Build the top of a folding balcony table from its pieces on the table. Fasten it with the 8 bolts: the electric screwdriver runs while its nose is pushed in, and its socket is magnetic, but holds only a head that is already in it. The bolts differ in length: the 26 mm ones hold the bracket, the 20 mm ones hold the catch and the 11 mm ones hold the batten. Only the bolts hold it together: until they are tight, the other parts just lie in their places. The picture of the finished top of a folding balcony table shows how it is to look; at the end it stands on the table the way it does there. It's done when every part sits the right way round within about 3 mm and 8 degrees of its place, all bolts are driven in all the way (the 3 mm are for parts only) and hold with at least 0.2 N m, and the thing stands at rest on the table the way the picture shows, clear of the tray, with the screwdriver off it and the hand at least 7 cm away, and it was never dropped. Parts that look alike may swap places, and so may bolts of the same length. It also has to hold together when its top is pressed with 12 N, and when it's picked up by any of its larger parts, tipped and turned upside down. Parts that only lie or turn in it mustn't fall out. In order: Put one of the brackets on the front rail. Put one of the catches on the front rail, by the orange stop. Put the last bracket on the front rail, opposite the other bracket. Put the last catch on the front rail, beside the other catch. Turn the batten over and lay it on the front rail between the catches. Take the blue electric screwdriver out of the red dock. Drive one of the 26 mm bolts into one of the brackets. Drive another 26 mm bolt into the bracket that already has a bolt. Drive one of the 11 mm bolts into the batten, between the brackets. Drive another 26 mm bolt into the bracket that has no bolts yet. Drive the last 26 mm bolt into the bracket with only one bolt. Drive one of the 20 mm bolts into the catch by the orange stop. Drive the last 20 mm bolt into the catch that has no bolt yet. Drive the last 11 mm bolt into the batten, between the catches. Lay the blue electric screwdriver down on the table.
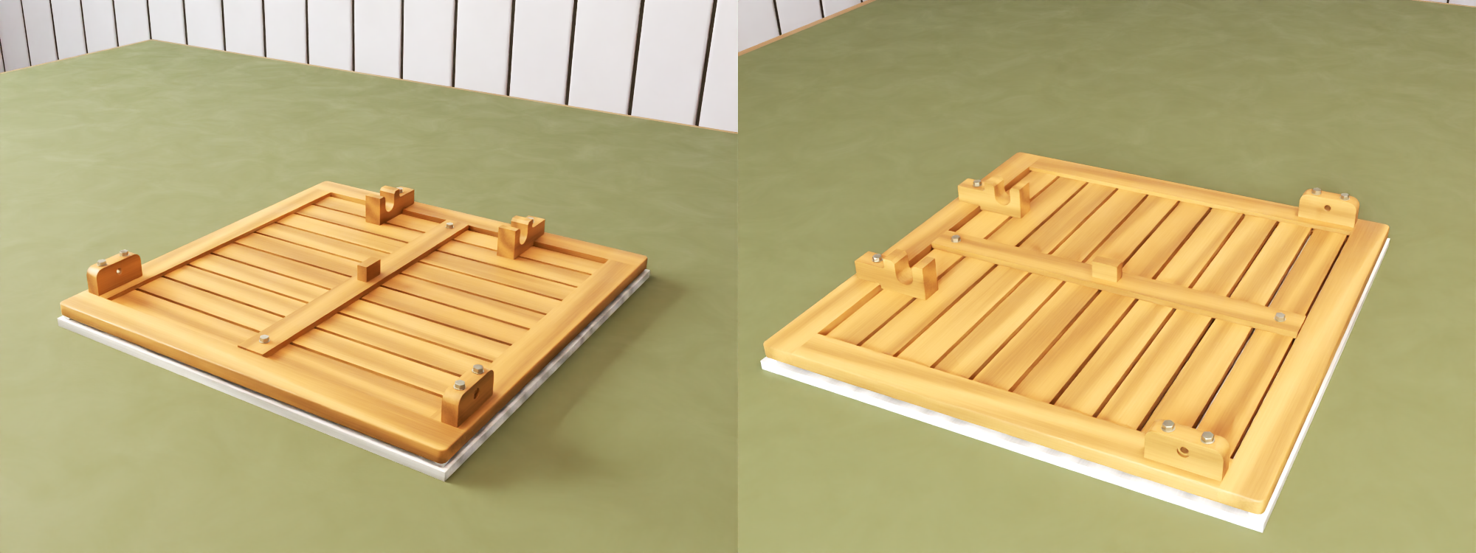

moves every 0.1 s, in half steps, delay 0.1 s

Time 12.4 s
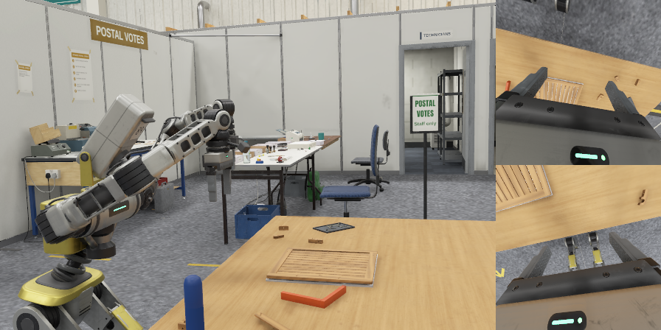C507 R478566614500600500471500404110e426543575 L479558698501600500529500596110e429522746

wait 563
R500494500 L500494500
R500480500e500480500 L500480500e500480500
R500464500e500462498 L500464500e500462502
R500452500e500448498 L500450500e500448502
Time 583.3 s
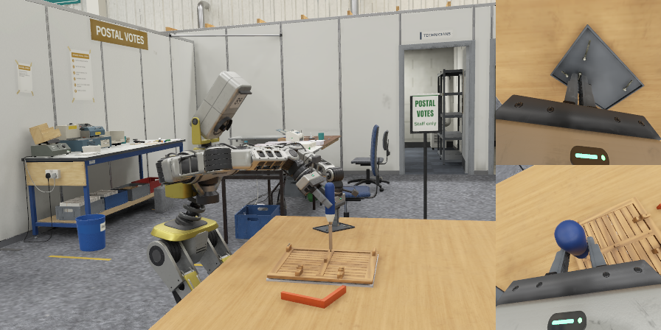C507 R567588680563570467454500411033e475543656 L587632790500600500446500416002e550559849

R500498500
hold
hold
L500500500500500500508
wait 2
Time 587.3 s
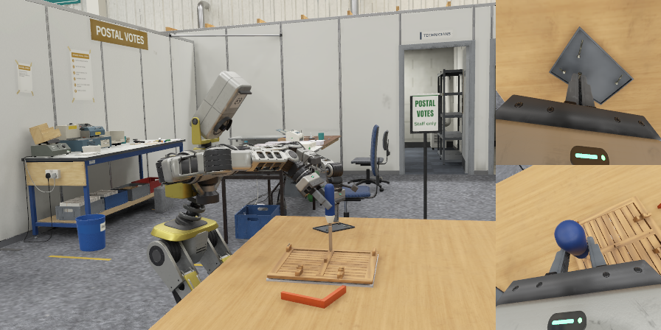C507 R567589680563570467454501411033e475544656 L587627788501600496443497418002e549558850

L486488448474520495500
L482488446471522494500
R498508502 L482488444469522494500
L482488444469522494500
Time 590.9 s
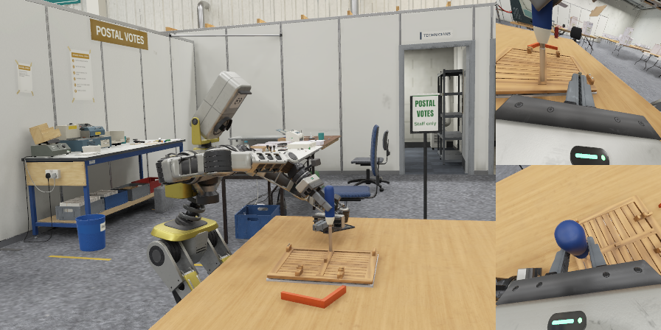C507 R567590681564570467454500411033e475545656 L556613705444503417417500556002e554595813

hold
hold
hold
R498510498
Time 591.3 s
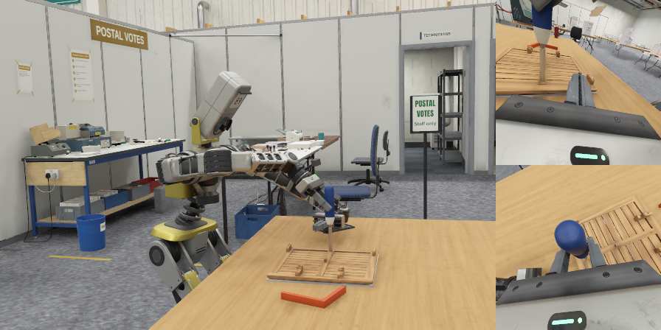C507 R567590681564570467454500411033e475545656 L556613705444503417417500556002e554595813

hold
hold
R500510498
hold
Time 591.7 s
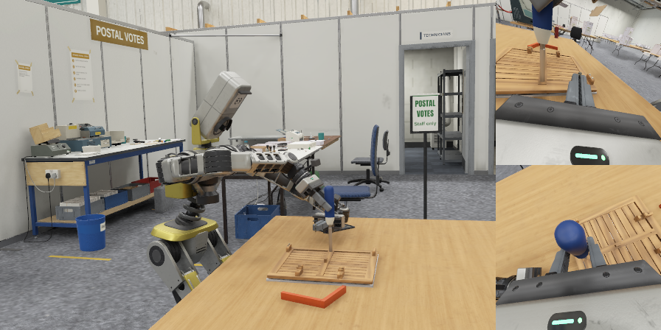C507 R567590681564570468455500411033e475545655 L556613705444503417417500556002e554595813

hold
R498512498
hold
hold
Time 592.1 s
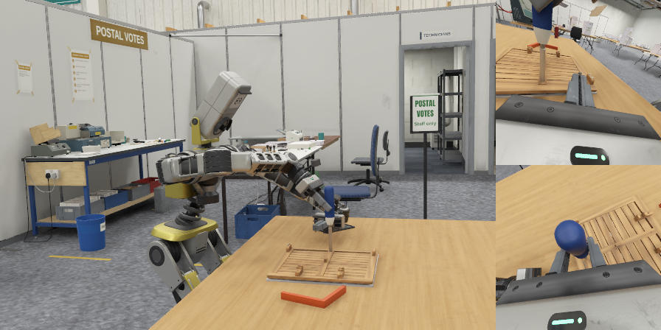C507 R567591680564570468454501411033e475545655 L556613705444503417417500556002e554595813

hold
hold
hold
R500510498
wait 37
R500508498
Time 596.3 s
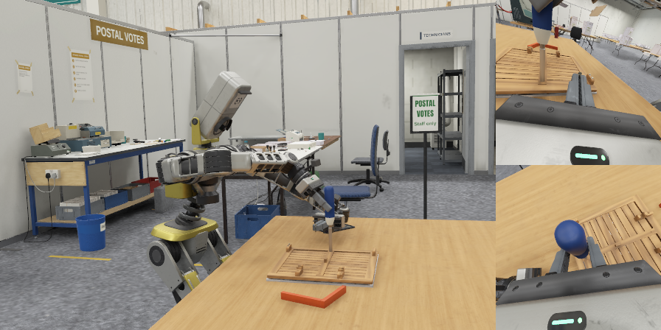C507 R567591680564570467454501411033e475545655 L556613705444503417417500556002e554595813

R500506498
R502502498
R499500504496500499500
R498500510492500498500
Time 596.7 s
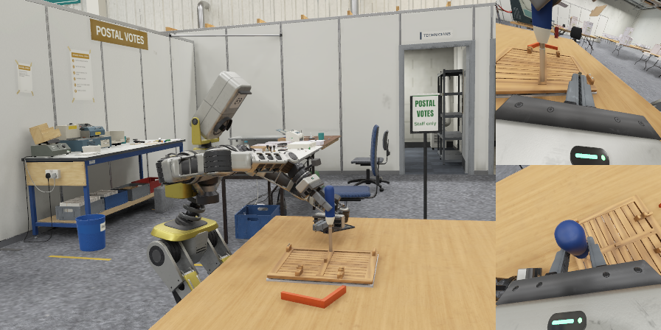C507 R567590681564570467454500411033e475545656 L556613705444503417417500556002e554595813

R495502517485500495500
R491502527479500492500
R488504532473500491500
R487508536471500490500
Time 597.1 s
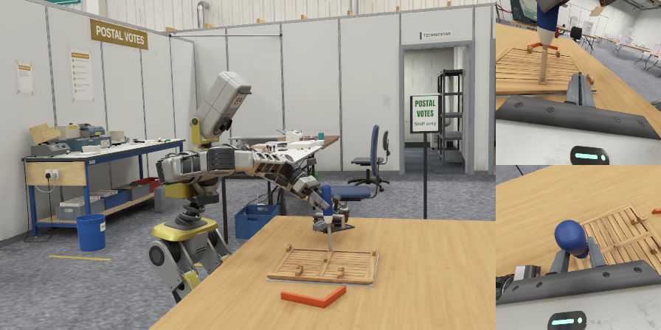C507 R565590685567562459454492412033e477544658 L556613705444503417417500556002e554595813

R487508534473500491500
R488506530477500491500
R491502523485500493500
R495498513491500496500
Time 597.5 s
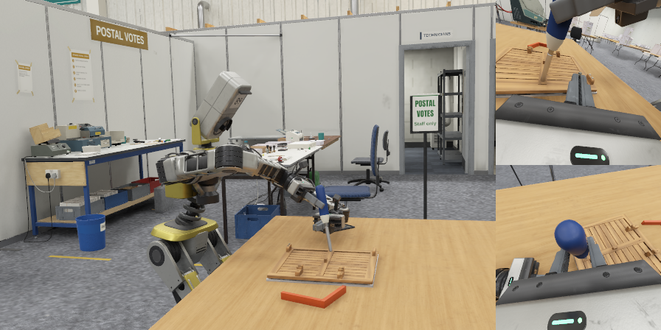C507 R563591692571549449452479415033e483543664 L556613705444503417417500556002e554595813

R498492508496500499500
R499486506498500500500
R499476504
R499468504
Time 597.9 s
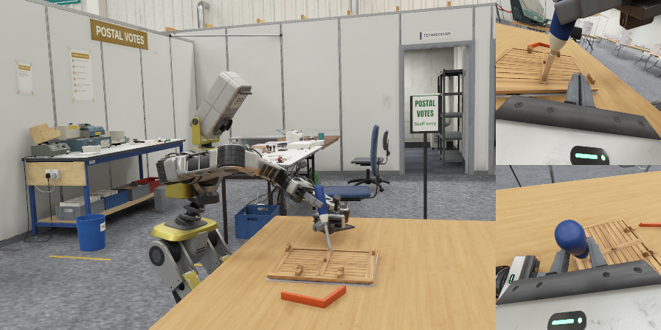C507 R562589694571547447452477415033e485542666 L556613705444503417417500556002e554595813

R497456507506496501500
R493442513511494506500
R490428518519492508500
R489428524524490511500
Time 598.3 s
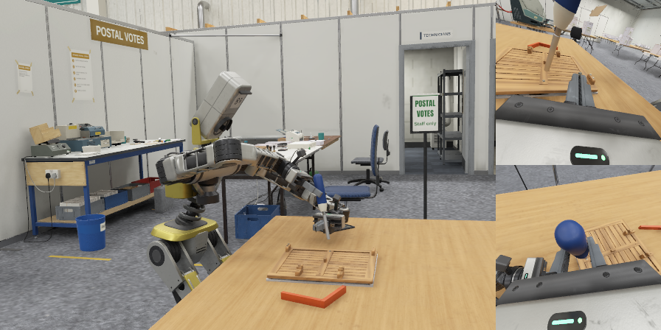C507 R561580696571552452455480413033e482538665 L556613705444503417417500556002e554595813

R488436528528488514500
R490446533526488513500
R490464529523490509500
R493484523517492505500
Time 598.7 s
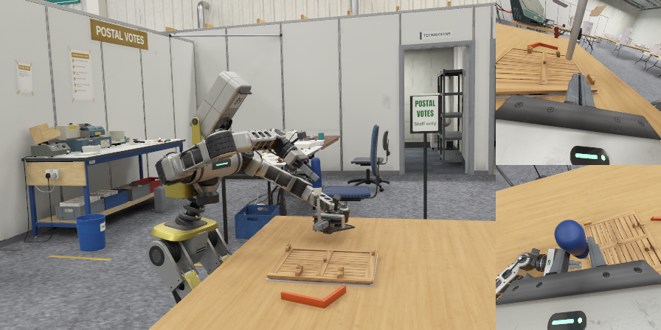C507 R559567702568566469464494407033e477532662 L556613705444503417417500556002e554595813

R497500514511494504500
R499506506
hold
R500502500
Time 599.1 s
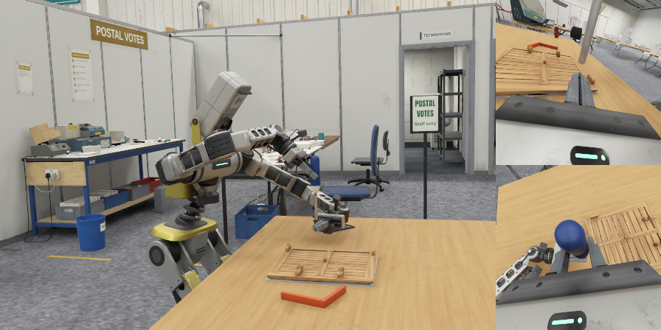C507 R558567704568570477467500405033e477533661 L556613705444503417417500556002e554595813

hold
hold
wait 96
R500500502
R497502504
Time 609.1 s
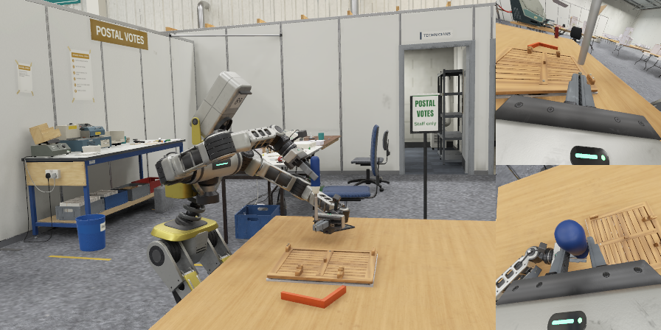C507 R559567704568570476467500406033e477533661 L556613705444503417417500556002e554595813

R497506504
R496508501
R498510502
R498510502
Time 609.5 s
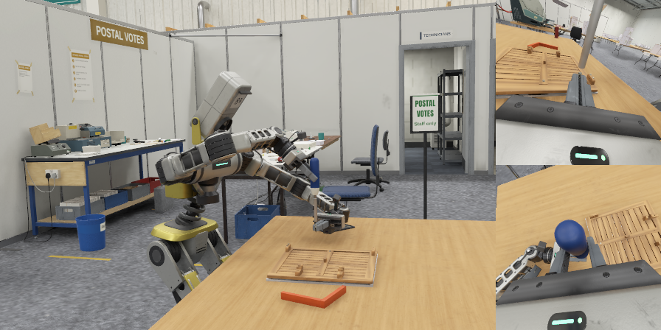C507 R558569705568570476467500406033e477534661 L556613705444503417417500556002e554595813

R500508502
R500506502
R500506502
R500508502
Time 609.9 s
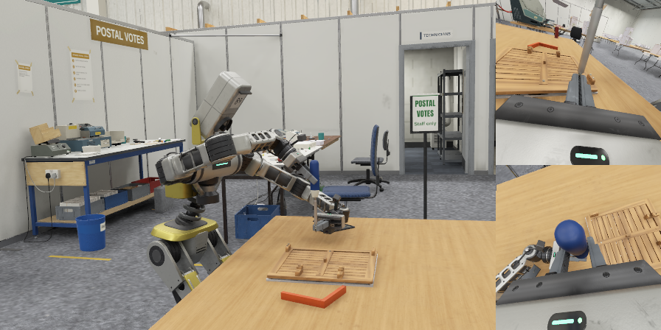C507 R558571705568570476467500406033e477534661 L556613705444503417417500556002e554595813

R498508500
R498510500
R498512500
R500512500
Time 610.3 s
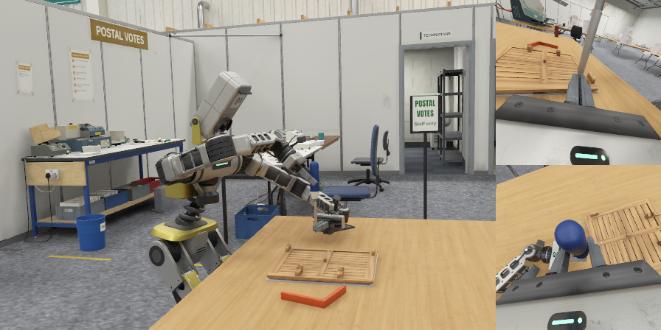C507 R558572705568569476467500406033e477535661 L556614705444504417417500556003e554595813

R500512500
hold
hold
hold
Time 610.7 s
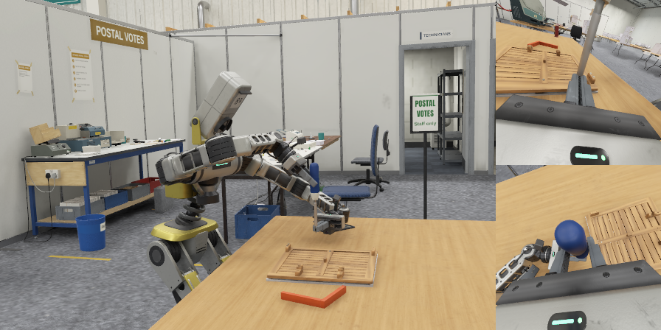C507 R558573705568569476467500406033e477536661 L556614705444504418417500556002e554595813

R500504500
R500502498
R500500498
R500500498 L500496500
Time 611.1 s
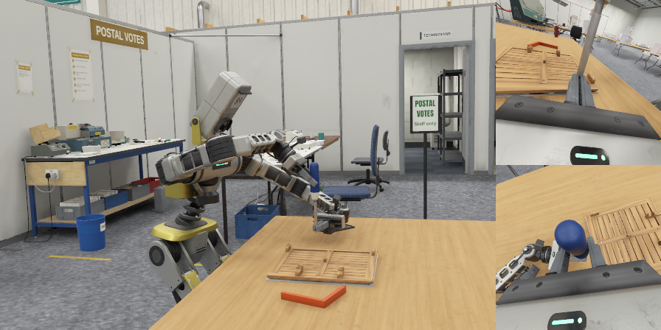C507 R558573705568569477467500405033e477536661 L556614705444504418417500556002e554595813

R500500500
R498500500
hold
hold
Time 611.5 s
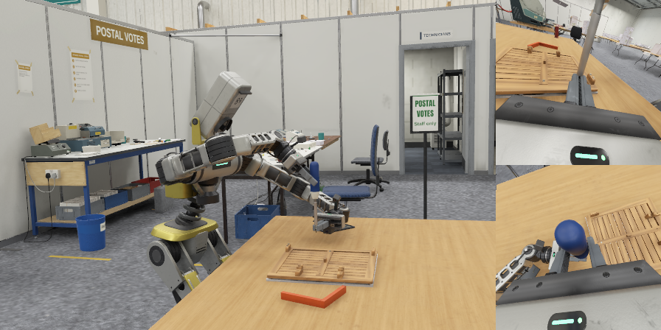C507 R558572705568569477467500406033e477535661 L556613705444503417417500556002e554595813

R500502500
hold
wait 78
L500498500500500500514
L500498500500500500510
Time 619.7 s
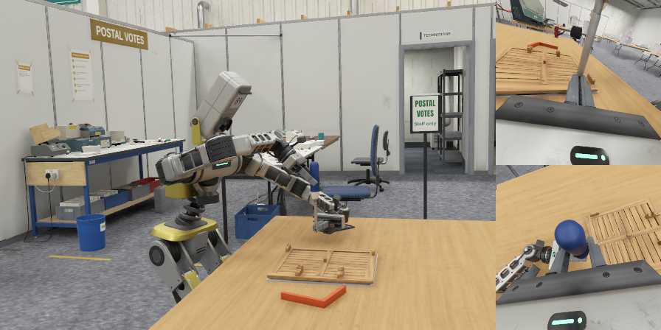C507 R558572705568569477467500406033e477535661 L556613705444504417417500556002e554595813

hold
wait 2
R500498500 L502498502
R500494500 L505498507
R500486500 L509500514
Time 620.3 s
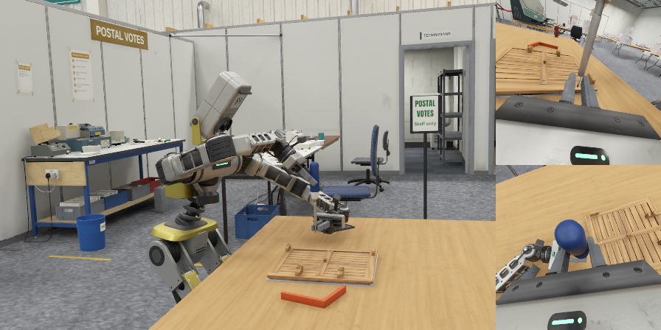C507 R558572705568570477467500406033e477535661 L556613705444504418417500556012e554594813

R500478498 L515502519500502500497
R509472496 L517502526501504496500
R521472486502498498500 L518500532502506490500
R540478473 L519502538503510484500
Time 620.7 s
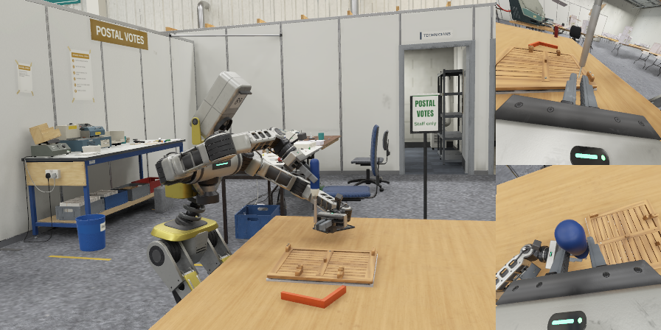C507 R559568704568570477467500405033e477534661 L559613710442505419418501558009e555593815

R555484458502498500500 L518502542504516478500
R571492449502498500500 L518502544505522474500
R581498440502498498500 L519502547506524471500
R586504437 L519502547506524469500
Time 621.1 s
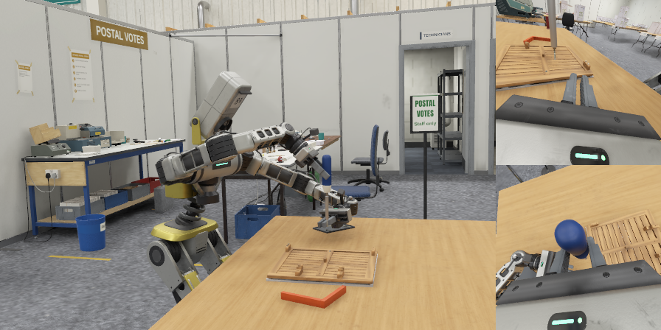C507 R570566696568571479469501405033e478535662 L563613718436515425426511566009e557589816

R586506435500498500500 L521502549506524469500
R584510437498498500500 L519504549506524469500
R581514440 L517504548506522469500e511464504
R573520449496500497500 L517504546506524469500
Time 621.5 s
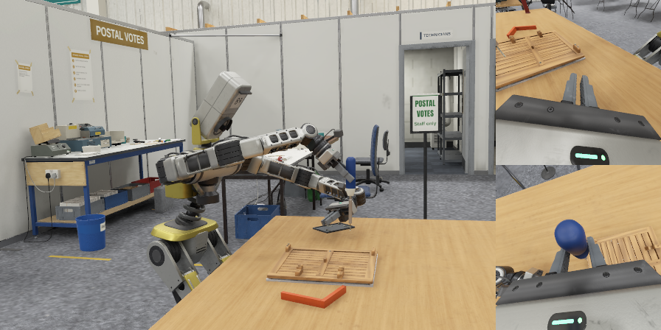C507 R588568683567571480470502405033e485540667 L567614728429534438442523578009e559583816

R561524459 L519504549506524469500
R542528474496500497500 L521506549508524469500
R523524484 L521506549508524469500
R509520494 L523504547506524469500
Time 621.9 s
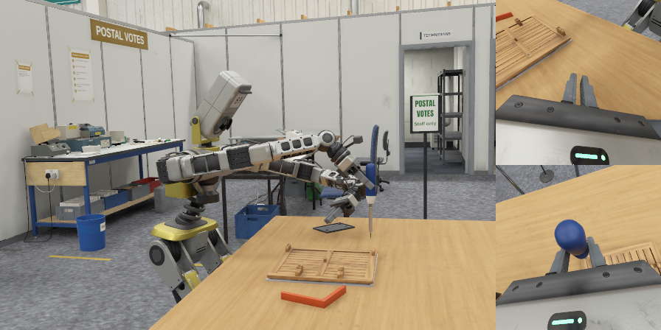C507 R601573673568570479470501405033e493544677 L571615738430553452463530588009e561576817

R502514498 L523506547506524469500
L527508548506524469500
R498500500 L529508548506524469500
L530508547506522469500
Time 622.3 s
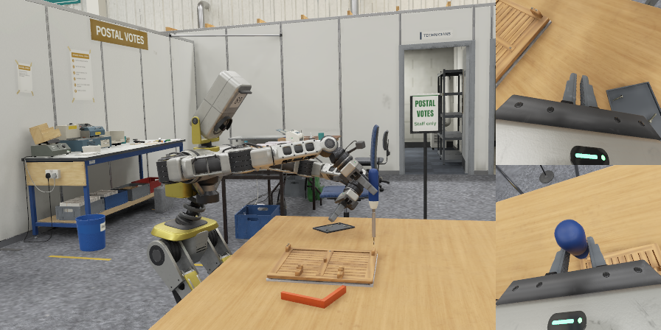C507 R602576673569570479470500405033e493546678 L577617748437570467486532594009e562572819

L530508547506522469500
L529508548506524469500
R500498502 L529508548506524469500
L529508548506524469500
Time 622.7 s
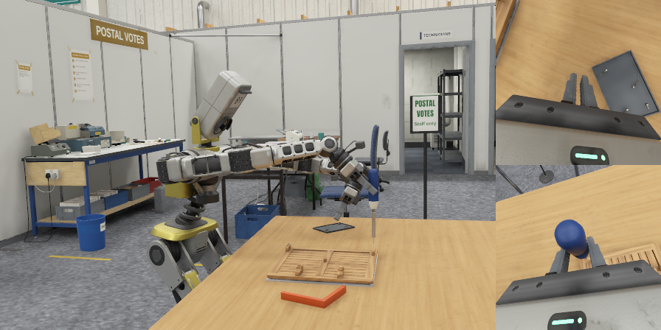C507 R602576673569570479470500405033e493546678 L583618759451585480509528595009e561568823

L528508546506524471500
L528510546506524471500
L528510546506522469500
L528510544506522469500
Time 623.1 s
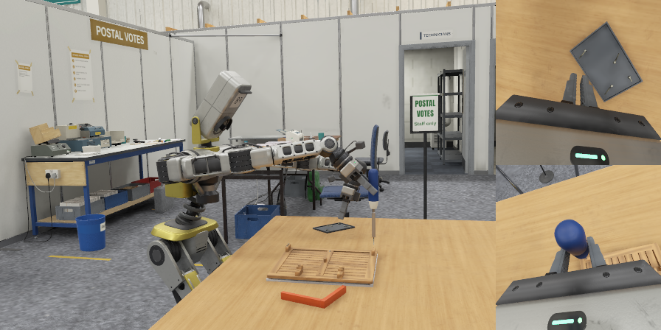C507 R602577673569570479470500405033e493546678 L590620770471595492534518592009e559565831

L526510542506522469500
L526512542506522471500
L525514539505520474500
L521520529504514480500
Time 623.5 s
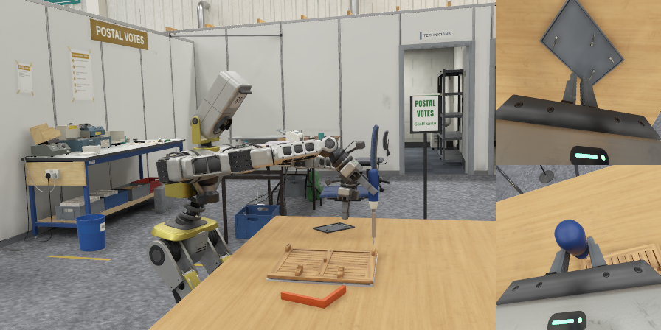C507 R602576673569570479470500405033e493546678 L596623779492600499551505586009e556564838

L513524519503510486500
L504522509
L499516504
L500508502
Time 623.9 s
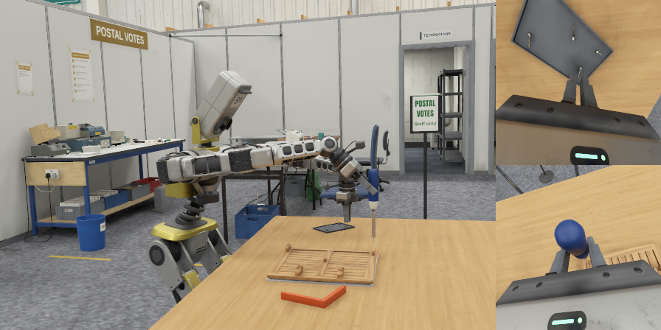C507 R602576673569570479470500405033e493546678 L599627782500600501557499582009e555565840

hold
hold
hold
hold
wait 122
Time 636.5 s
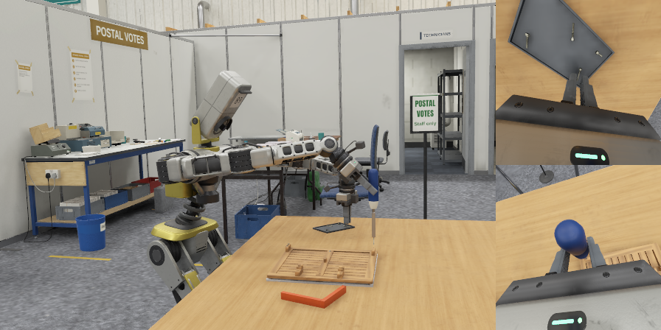C507 R602576673569570479470500405033e493546678 L599628782500600501557499582009e555565840

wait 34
R498498500 L498502502
R498500500 L498504502500502500500
R498502498 L500508502
R500506500 L500510500500502500500
R500506500 L500512498500502500500
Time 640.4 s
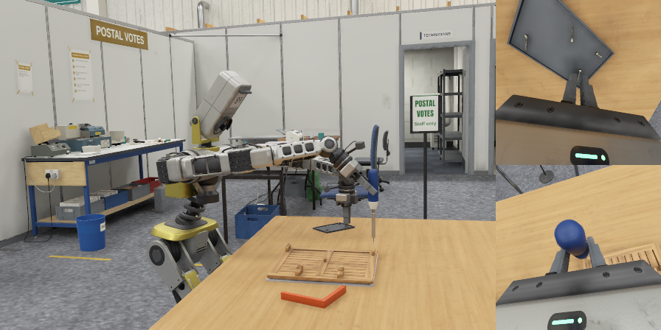C507 R602577672569570479470500405033e493547677 L598629783500600501557499582009e555565840

R498504500 L500512498
R498504500 L498510500500502500500
R498504500 L498508500
R500502500 L500506500
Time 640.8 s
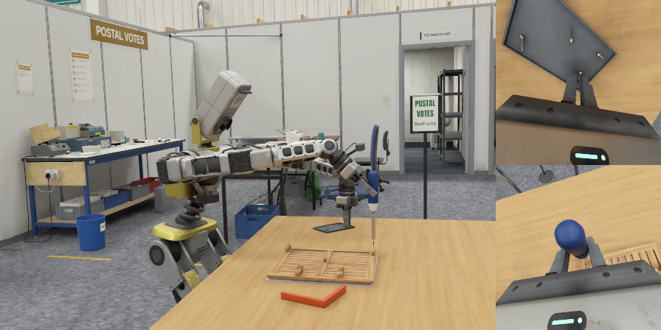C507 R602578672569570479470500405033e493547677 L598631782500600501559499581009e555566839

R500500498 L500504500
R500500500
R500500500
R500500500 L500500500498500500497
